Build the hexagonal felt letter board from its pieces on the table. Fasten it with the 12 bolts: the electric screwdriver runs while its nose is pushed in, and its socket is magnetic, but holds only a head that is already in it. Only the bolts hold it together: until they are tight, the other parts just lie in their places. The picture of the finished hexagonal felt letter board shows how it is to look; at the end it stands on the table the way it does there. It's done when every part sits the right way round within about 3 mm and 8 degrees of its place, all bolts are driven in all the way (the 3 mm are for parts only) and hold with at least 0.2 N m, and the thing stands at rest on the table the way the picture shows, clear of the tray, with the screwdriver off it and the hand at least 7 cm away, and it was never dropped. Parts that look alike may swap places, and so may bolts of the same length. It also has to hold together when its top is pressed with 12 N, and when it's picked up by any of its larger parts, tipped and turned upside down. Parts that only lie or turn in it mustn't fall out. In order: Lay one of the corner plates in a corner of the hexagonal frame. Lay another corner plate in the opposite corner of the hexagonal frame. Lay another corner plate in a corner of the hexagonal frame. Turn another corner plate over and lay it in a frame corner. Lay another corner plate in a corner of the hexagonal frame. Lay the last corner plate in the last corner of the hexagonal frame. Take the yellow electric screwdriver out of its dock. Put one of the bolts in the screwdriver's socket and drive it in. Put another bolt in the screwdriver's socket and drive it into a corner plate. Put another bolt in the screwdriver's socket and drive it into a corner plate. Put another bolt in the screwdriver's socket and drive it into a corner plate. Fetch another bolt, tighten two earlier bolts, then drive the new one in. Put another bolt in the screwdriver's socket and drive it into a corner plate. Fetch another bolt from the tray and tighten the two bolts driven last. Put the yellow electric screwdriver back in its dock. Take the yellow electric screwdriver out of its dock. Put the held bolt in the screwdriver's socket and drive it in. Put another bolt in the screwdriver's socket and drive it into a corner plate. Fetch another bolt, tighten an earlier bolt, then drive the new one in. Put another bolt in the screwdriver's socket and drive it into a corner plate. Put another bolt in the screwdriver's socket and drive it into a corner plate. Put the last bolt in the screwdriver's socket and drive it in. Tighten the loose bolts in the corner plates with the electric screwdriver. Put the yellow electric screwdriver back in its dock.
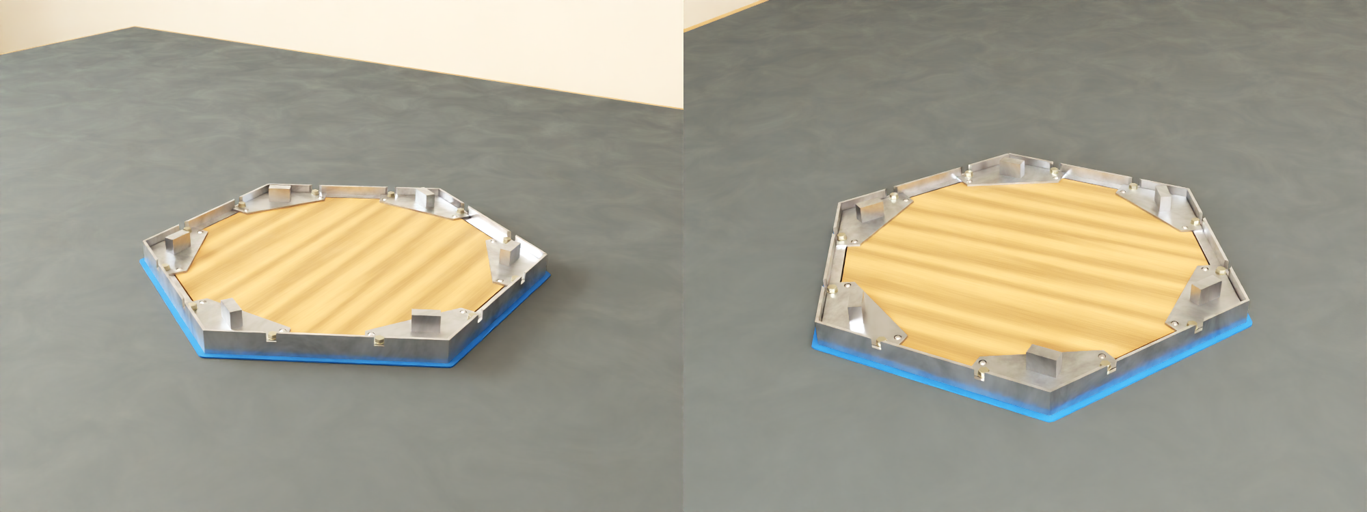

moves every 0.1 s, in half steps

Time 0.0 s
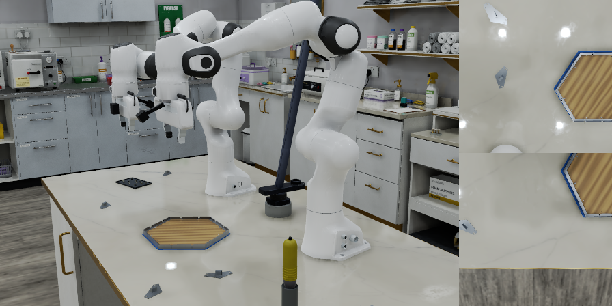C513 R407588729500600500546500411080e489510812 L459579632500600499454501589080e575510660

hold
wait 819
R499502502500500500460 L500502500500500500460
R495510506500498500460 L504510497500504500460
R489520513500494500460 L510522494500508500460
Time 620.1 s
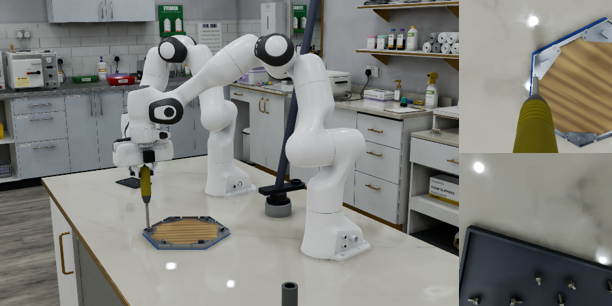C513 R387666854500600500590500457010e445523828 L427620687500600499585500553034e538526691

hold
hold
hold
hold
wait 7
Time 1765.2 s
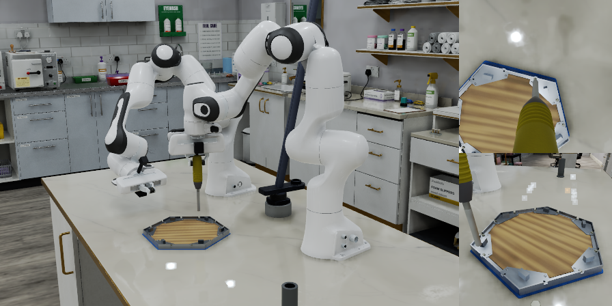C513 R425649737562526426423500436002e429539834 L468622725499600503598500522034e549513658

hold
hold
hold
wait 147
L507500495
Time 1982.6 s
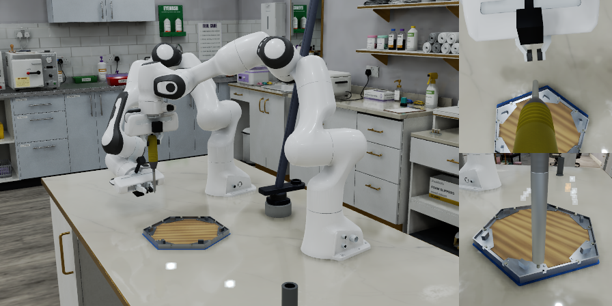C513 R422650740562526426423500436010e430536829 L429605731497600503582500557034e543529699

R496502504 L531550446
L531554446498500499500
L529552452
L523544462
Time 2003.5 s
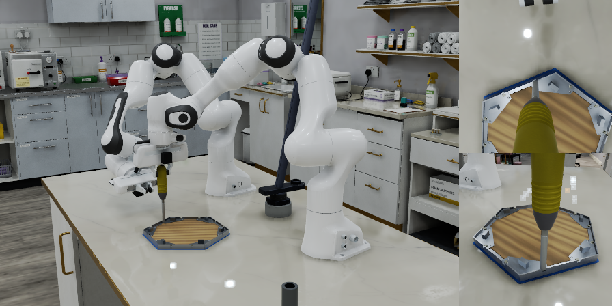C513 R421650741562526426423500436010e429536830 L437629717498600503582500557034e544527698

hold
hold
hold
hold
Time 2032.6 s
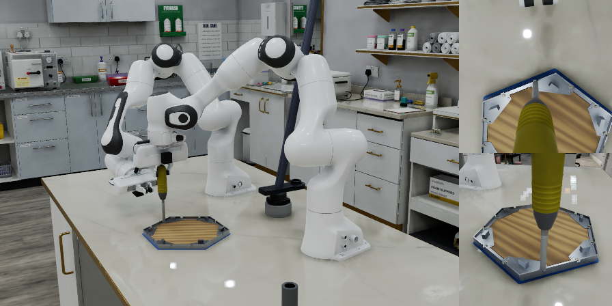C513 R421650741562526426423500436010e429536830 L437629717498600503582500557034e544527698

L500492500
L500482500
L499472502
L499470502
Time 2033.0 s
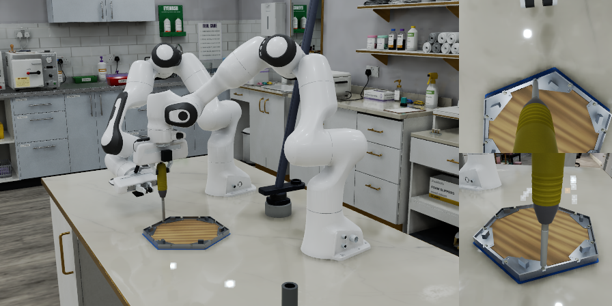C513 R421650741562526426423500436010e429536830 L437626717498600503582500557034e545526696

L497476501
L497480501
L501486503
hold
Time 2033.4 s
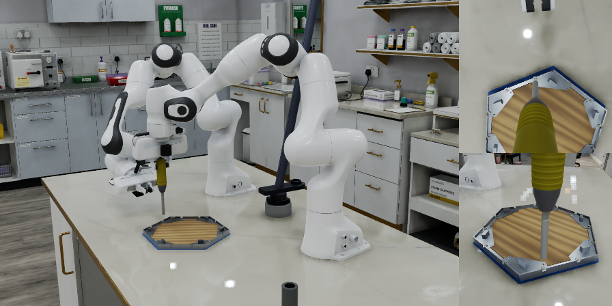C513 R421650741562526426423500436010e429536830 L437622717498600503582500557034e546525695

hold
L498498499
hold
hold
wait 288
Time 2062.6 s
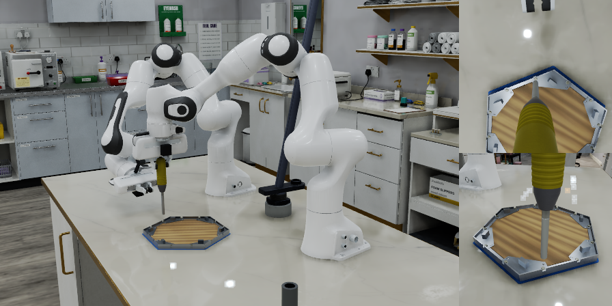C513 R421650741562526426423500436010e429536830 L437622717498600503582500557034e546525695

L507498504500498500500
L513498509500496500500
L528498516500494500500
L543498522500490500500
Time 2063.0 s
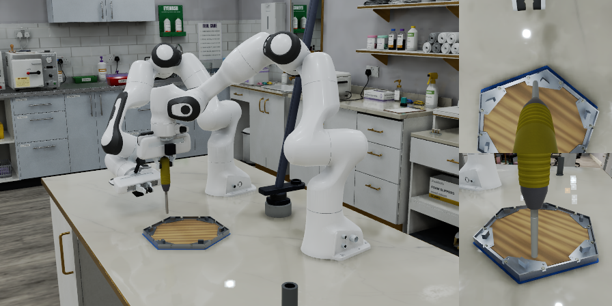C513 R421650741562526426423500436010e429536830 L441622720498600503580500561034e548524694

L549498527500488500500e528480480
L549498527500488500500
L538498522500492500500
L526500515500496500500
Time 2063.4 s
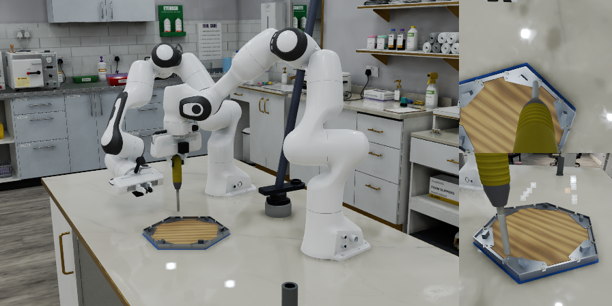C513 R421650741562526426423500436010e429536830 L450622725496600503575501566034e554520691

L513498506
hold
hold
hold
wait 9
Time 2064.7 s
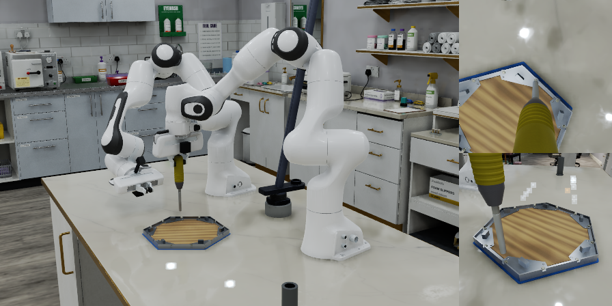C513 R421650741562526426423500436010e429536830 L451622726497600503575501567034e555519690

L500498500500498500500
hold
hold
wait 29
L501504498
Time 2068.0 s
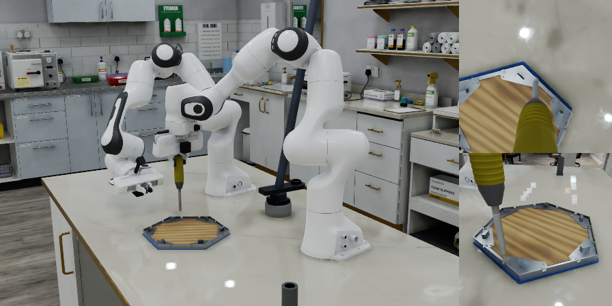C513 R421650741562526426423500436010e429536830 L451622726497600503574501567034e555519690

L504510496
L504514496
L501516498
L498516499
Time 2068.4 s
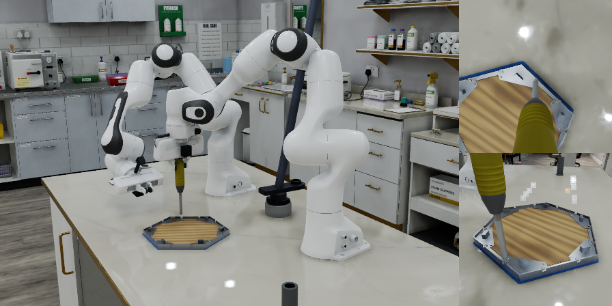C513 R421650741562526426423500436010e429536830 L452625725497600503574501567034e555520691

L498512499
L500508500
L502506501
L501504498
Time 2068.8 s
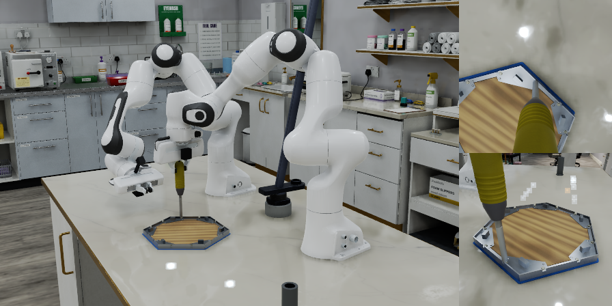C513 R421650741562526426423500436010e429536830 L452627725497600503574501567034e554521693

L499504497
L500502500
L499502502
hold
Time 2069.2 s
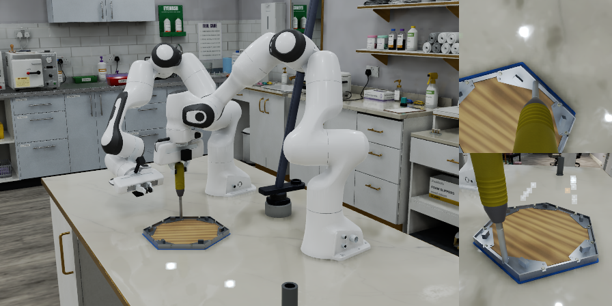C513 R421650741562526426423500436010e429536830 L452628725497600503574501567034e554522694

L500500500
L500500500
hold
L500500500
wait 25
L500504500
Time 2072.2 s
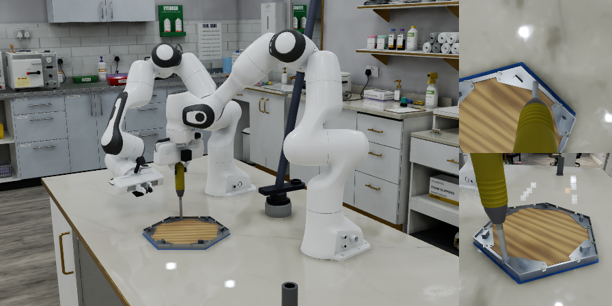C513 R421650741562526426423500436010e429536830 L452629725497600503574500567034e554522694

L500512500
hold
L500500500500500500500
L502496501
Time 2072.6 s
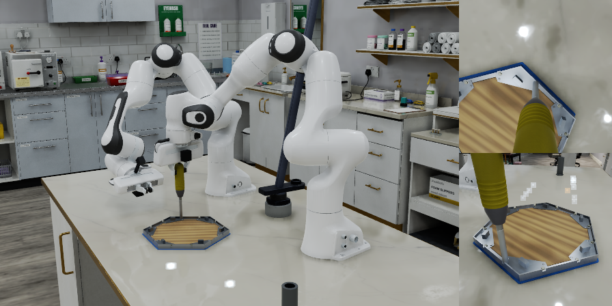C513 R421650741562526426423500436010e429536830 L452629725497600503574500568034e554522694

L502498501
hold
L500500500
hold
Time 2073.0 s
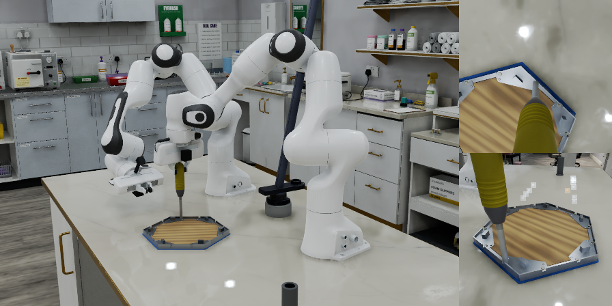C513 R421650741562526426423500436010e429536830 L452629725497600503574500567034e554522694

hold
hold
hold
hold
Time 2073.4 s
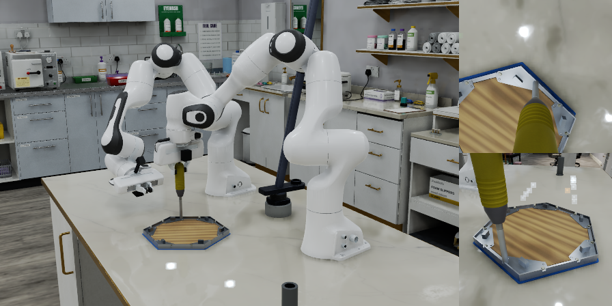C513 R421650741562526426423500436010e429536830 L452629725497600503574501567034e554522694

hold
hold
hold
hold
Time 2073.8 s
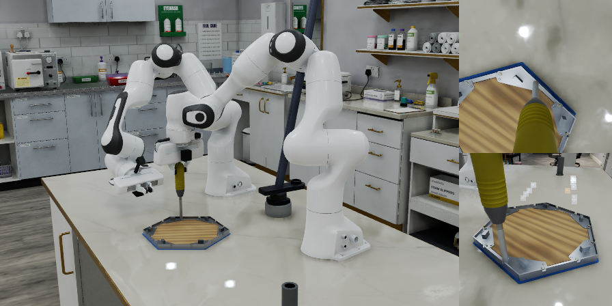C513 R421650741562526426423500436010e429536830 L452629725497600503574500567034e554522694

hold
hold
hold
hold
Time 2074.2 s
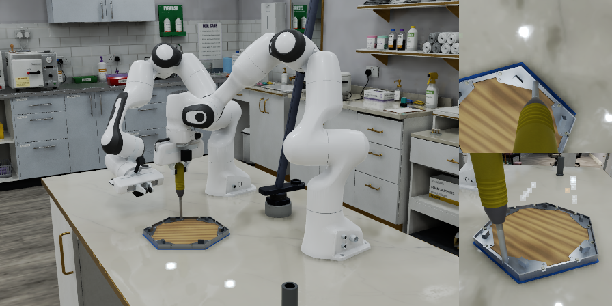C513 R421650741562526426423500436010e429536830 L452629725497600503574501567034e554522694

hold
hold
hold
hold
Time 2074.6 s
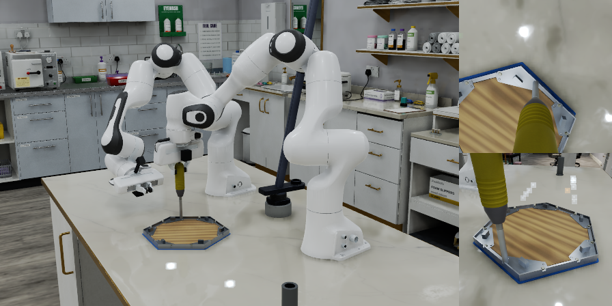C513 R421650741562526426423500436010e429536830 L452629725497600503574501567034e554522694

hold
hold
hold
hold
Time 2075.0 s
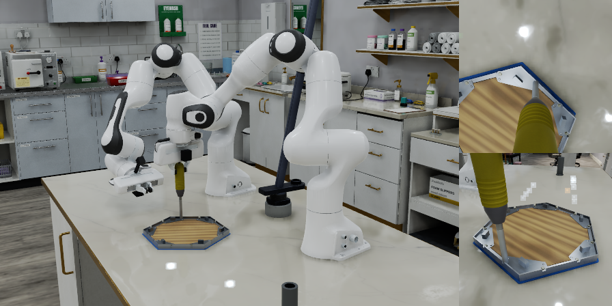C513 R421650741562526426423500436010e429536830 L452629725497600503574501567034e554522694

hold
hold
hold
hold
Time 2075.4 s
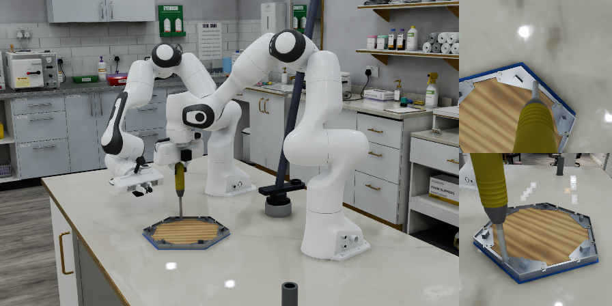C513 R421650741562526426423500436010e429536830 L452629725497600503574500567034e554522694

hold
hold
hold
hold
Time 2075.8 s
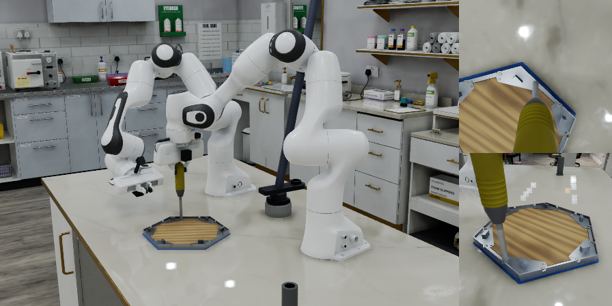C513 R421650741562526426423500436010e429536830 L452629725497600503574501567034e554522694

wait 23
L500498500
L500494500
L499486502
L499476502
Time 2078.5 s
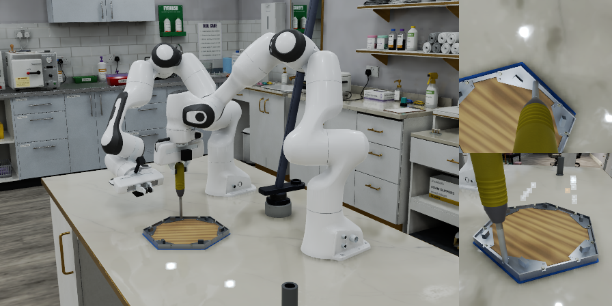C513 R421650741562526426423500436010e429536830 L452628725497600503574501567034e554521694

L497470501
L497474501
L498478504
L498484504
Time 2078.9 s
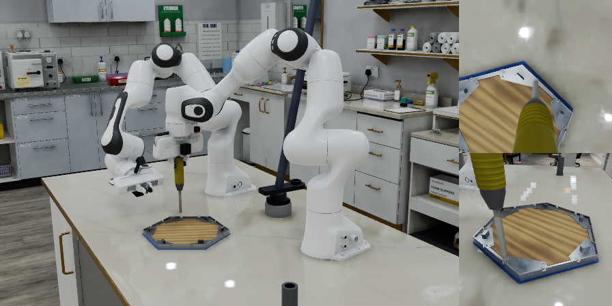C513 R421650741562526426423500436010e429536830 L451622725497600503574500567034e555520691

L499490502
hold
hold
hold
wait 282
